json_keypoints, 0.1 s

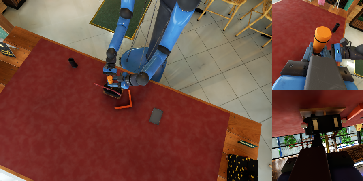R 572 166 90, 60 63 -49, -73 68 -1, 0. L 570 211 229, 61 -59 -53, -69 -72 1, 32. Base. Camera 715 544 1154, -24 -20 -95, -78 62 7
{"right": {"points": [500.0, 90.3, 148.7, 579.2, 159.6, 90.2, 564.6, 173.3, 90.1]}, "left": {"points": [497.1, 281.7, 292.5, 552.0, 192.0, 229.2, 587.9, 229.2, 228.8]}, "base": [0.0, 0.0, 0.000]}

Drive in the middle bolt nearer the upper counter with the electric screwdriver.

{"right": {"points": [500.0, 90.2, 143.4, 578.6, 158.8, 83.1, 563.8, 172.7, 83.0]}, "left": {"points": [497.2, 281.7, 288.4, 563.1, 203.3, 225.2, 577.0, 217.7, 225.0]}, "base": [0.0, 0.1, 0.000]}
